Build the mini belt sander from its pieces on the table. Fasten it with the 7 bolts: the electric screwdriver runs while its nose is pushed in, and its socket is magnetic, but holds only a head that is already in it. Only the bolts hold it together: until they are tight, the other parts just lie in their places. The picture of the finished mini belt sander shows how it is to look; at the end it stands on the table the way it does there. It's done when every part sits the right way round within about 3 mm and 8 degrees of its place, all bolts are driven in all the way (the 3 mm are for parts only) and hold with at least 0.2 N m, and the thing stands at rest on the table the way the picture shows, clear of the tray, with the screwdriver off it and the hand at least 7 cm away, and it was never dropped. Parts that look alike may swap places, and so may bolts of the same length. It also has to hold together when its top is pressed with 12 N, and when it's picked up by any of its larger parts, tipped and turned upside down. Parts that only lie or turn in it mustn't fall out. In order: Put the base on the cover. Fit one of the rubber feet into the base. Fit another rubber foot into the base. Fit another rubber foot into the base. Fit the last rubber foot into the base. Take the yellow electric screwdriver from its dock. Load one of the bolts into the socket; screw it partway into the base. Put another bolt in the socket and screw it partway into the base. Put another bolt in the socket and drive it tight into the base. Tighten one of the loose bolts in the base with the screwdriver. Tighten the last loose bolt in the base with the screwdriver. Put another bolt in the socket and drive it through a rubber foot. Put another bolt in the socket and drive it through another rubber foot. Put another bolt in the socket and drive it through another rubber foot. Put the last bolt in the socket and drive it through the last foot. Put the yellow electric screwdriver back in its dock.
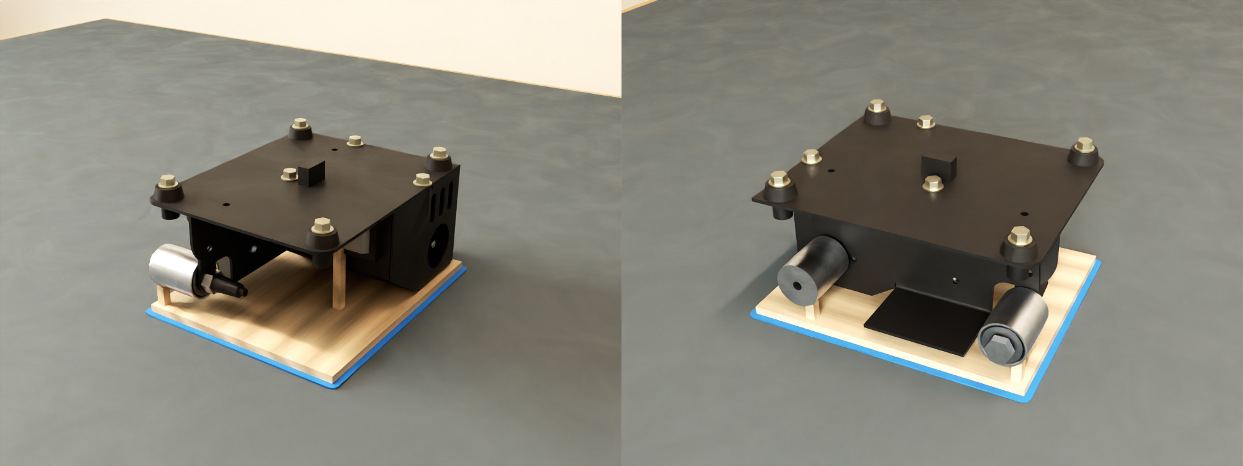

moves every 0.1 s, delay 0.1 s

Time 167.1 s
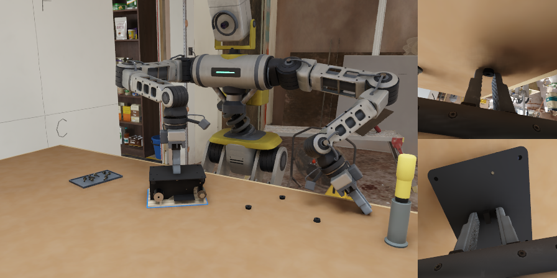C513 R477585502500600500514500401028e433520558 L608603472561576478535500594016e629526517

R507463503499504489500 L487474502493502503500
R511456506499507480500 L476472504487503507500
R515453507500508474500 L463475502480505511500
R519453508501509470500 L454480491476506514500
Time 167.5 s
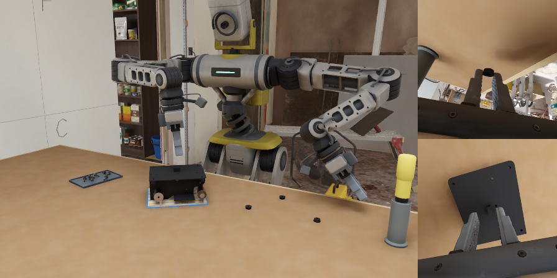C513 R480570503516599498508497400028e428515562 L602593473555577467537513592016e632523520

R523454508502509470500 L448485472474507516500
R527462507502508474500 L445487463474508518500
R531480504502505480500 L444487467474509520500
R530495502501503488500 L445487475475510522500
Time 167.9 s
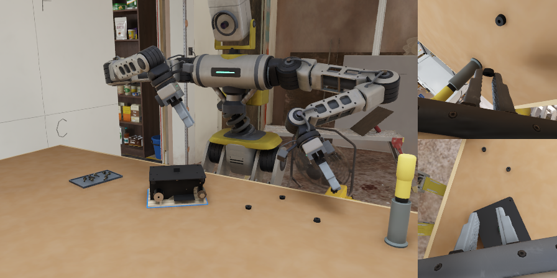C513 R490550507555583495493498400028e421518569 L580585464533568435537554575016e629526516

R523504500501501495500 L447487483476511523500
R513507500 L449486492477512523500
R505505500 L451486500479514524500
L453486509481515525500e493512497
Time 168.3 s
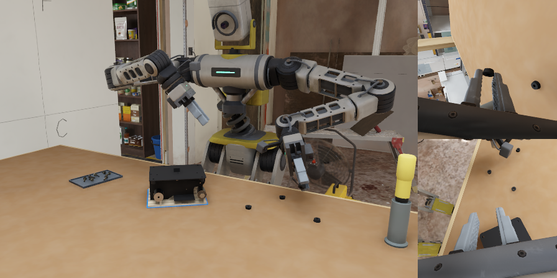C513 R500550507564577494491500400028e423522567 L557579456501545411522587544016e625532513

L454485519482515525500
L456484528482516524500
L458484538484518524500
L461483548485520524500
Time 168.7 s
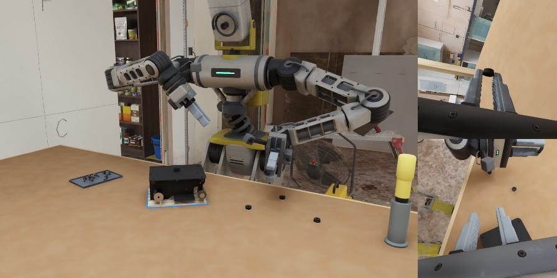C513 R500551507564577494491500400028e423522567 L537572464468513406493598516016e621539512

L465482557486521524500e489522503
L469481563487521523500
L474479564488521521500
L475478554489520518500
